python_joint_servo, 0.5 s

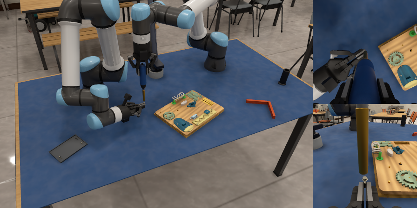R joints -26 18 131 77 48 12, 363 -240 80, -34 91 -23, 94 35 0, 2. L joints 55 28 64 92 90 43, 353 -220 287, 0 0 -100, 21 98 0, 32. Camera 1337 -579 925, -71 31 -63, 40 92 1
right.servo_j([-0.456, 0.314, 2.289, 1.346, 0.833, 0.216])
right.gripper.move(0.002)
left.servo_j([0.952, 0.489, 1.109, 1.599, 1.576, 0.743])
left.gripper.move(0.032)

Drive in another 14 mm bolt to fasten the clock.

right.servo_j([-0.456, 0.315, 2.289, 1.345, 0.831, 0.215])
right.gripper.move(0.000)
left.servo_j([0.949, 0.493, 1.112, 1.605, 1.576, 0.740])
left.gripper.move(0.000)
